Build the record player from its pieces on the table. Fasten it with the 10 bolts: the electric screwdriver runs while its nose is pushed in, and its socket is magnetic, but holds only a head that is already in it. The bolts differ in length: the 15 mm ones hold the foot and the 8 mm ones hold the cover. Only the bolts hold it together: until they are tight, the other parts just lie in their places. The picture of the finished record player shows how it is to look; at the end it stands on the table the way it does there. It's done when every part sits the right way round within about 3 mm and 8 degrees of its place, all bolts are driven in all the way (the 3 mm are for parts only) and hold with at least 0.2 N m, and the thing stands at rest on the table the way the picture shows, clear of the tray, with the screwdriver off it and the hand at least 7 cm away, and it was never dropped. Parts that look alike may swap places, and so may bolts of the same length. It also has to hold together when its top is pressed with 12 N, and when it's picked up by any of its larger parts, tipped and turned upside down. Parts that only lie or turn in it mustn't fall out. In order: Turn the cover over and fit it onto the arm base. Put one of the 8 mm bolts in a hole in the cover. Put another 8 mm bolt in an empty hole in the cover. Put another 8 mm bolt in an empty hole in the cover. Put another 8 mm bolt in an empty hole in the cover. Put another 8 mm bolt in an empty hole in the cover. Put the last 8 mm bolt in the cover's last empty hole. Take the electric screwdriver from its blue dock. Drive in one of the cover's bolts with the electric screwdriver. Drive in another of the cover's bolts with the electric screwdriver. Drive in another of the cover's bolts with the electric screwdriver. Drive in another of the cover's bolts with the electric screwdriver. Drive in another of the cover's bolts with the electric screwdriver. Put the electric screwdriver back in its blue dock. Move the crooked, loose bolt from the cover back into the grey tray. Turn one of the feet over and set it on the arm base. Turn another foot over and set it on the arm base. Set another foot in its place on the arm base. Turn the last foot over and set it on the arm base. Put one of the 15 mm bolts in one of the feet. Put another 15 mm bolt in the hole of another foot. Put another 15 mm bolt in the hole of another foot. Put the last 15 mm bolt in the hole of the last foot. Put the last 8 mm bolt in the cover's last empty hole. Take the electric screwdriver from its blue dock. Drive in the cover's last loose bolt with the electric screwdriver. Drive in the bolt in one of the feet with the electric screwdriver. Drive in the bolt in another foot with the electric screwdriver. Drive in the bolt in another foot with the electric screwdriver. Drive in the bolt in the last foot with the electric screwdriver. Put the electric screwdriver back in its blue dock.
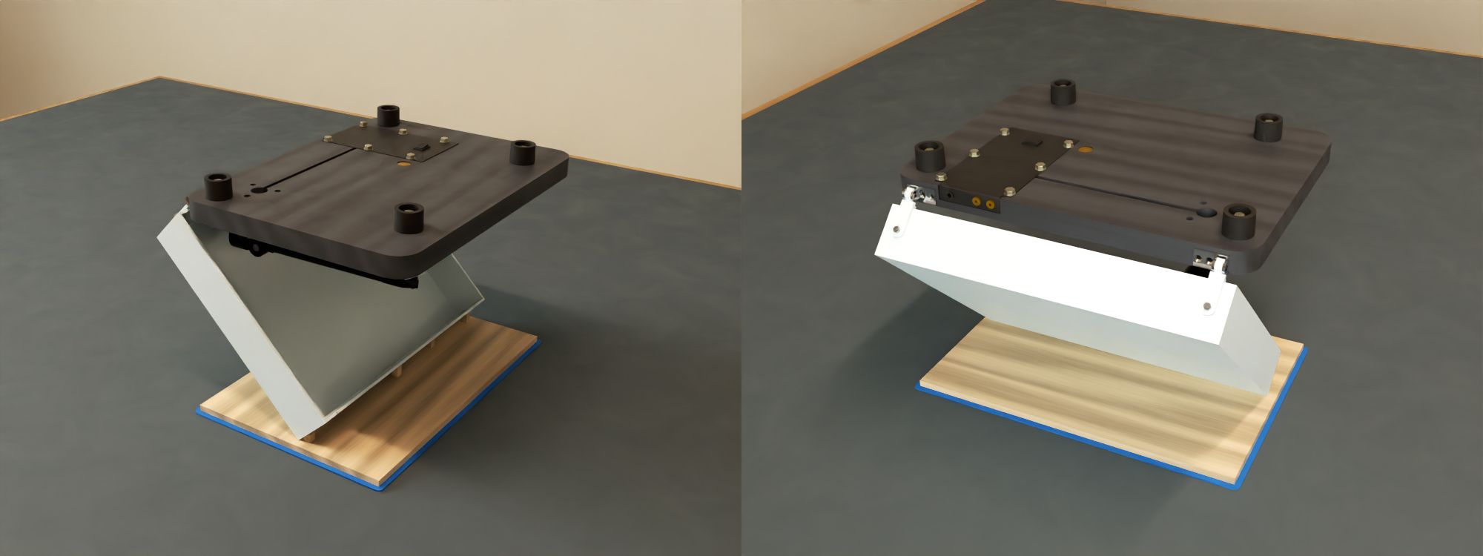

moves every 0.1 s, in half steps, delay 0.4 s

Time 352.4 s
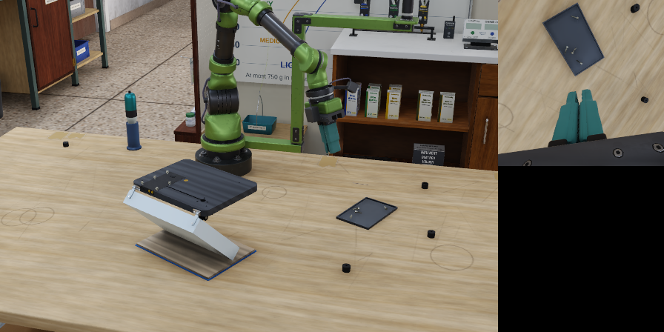C523 R544666651525595481545471416006e482581712

R409480463499528466500
R409484463501528466500
R407488464503526464500
R405490464503526464500
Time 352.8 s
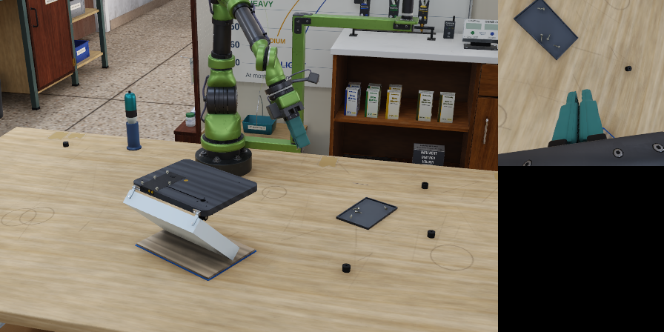C523 R525659643541586470517461409006e478579727

R405494460503524464500
R405498460505522462500
R403502460505522460500
R403506460507522460500
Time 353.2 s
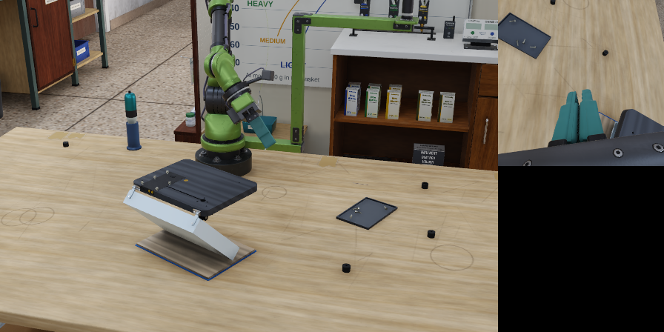C523 R505655635555574461487462409006e476579728

R405512462509520461500
R407516462509518461500
R411518463507516460500
R422520468507512466500
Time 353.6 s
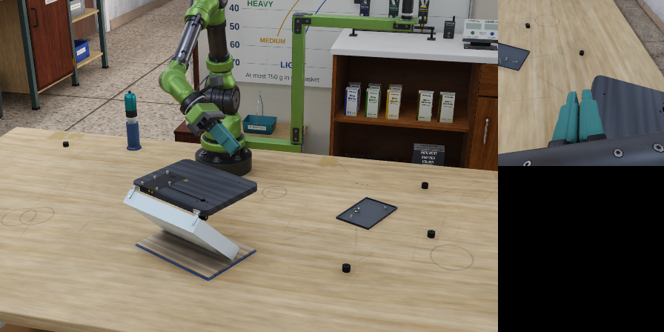C523 R484655627567557453462473412006e471580717

R440522475506508476500
R461518485503506486500
R479512492503504492500
hold
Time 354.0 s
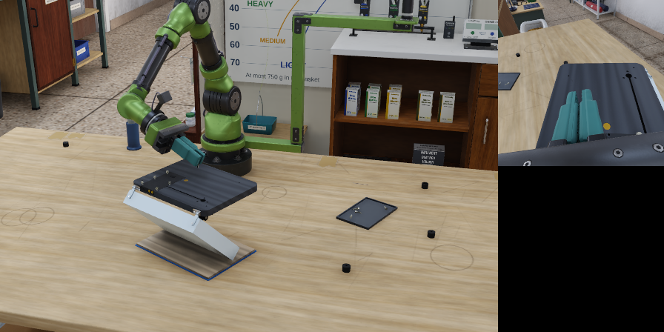C523 R464659619575540447446492416006e458586700

hold
hold
hold
R500500500
